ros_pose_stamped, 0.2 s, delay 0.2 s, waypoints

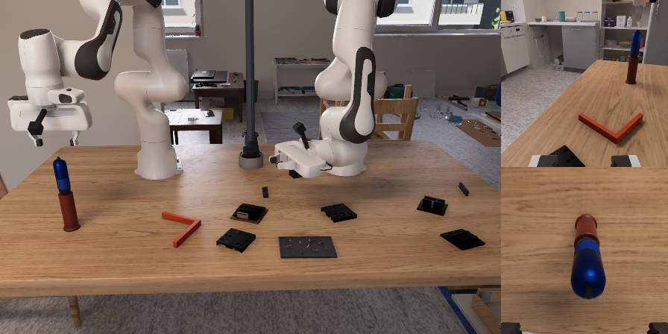R 469 -543 271, 0 0 -100, 0 -100 0, 80. L 467 60 198, 34 -94 -1, -94 -34 -1, 33. Camera 1541 -49 631, -92 3 -38, 3 100 0
right_pose: {position: {x: 0.4689, y: -0.5430, z: 0.2710}, orientation: {x: 1.000, y: 0.000, z: 0.000, w: 0.001}}
right_gripper: {position: 0.0800}
left_pose: {position: {x: 0.4667, y: 0.0602, z: 0.1984}, orientation: {x: 0.579, y: -0.409, z: 0.578, w: 0.404}}
left_gripper: {position: 0.0334}

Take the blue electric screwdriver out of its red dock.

right_pose: {position: {x: 0.4690, y: -0.5429, z: 0.2650}, orientation: {x: 1.000, y: -0.001, z: 0.001, w: -0.002}}
left_pose: {position: {x: 0.4667, y: 0.0610, z: 0.1986}, orientation: {x: 0.580, y: -0.408, z: 0.578, w: 0.404}}
left_gripper: {position: 0.0325}
